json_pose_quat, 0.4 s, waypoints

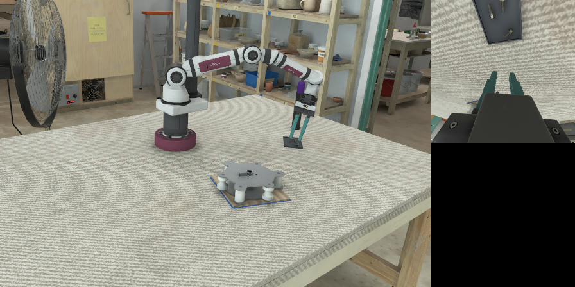R 331 362 830, 7 -38 -92, 88 46 -13, 25. Camera 1332 -920 1419, -70 60 -37, 63 77 6
{"arm": {"position": [0.331, 0.362, 0.830], "rotation": [0.128, 0.496, 0.845, -0.150], "gripper": 0.025}}

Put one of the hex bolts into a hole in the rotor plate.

{"arm": {"position": [0.265, 0.447, 0.820], "rotation": [0.192, 0.446, 0.868, -0.107]}}
